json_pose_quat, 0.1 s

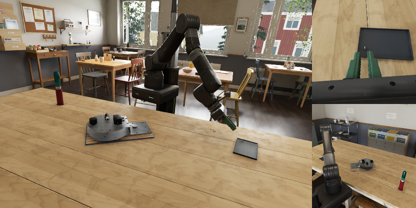R 310 645 830, -15 74 -66, 98 22 3, 13. Base. Camera 1221 768 1227, -80 -50 -34, -55 83 5
{"arm": {"position": [0.310, 0.645, 0.830], "rotation": [0.313, -0.565, -0.715, -0.268], "gripper": 0.013}, "base": [0.000, 0.000, 0.000]}

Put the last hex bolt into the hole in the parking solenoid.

{"arm": {"position": [0.304, 0.678, 0.810], "rotation": [0.318, -0.591, -0.688, -0.275]}}
